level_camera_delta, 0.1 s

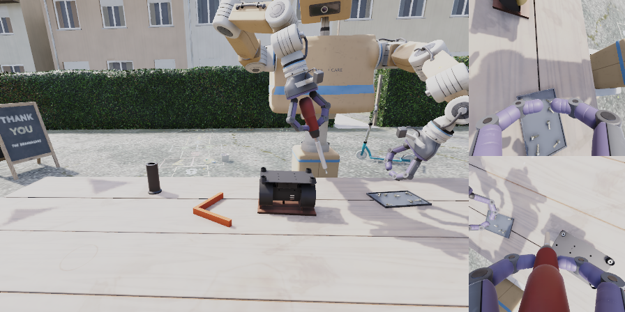R 210 123 659, 32 94 -12, -90 26 -34, 23, tips 0 -21 130, 0 19 130. L 452 265 691, -40 82 40, 9 -40 91, 9, tips 0 13 130, 0 -12 131. Base. Camera 366, -1 28 96, 100 2 0

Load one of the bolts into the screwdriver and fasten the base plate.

R486486497506513510485t500513494i500477485 L528508513498506486501t500499499i500500499 B500500500
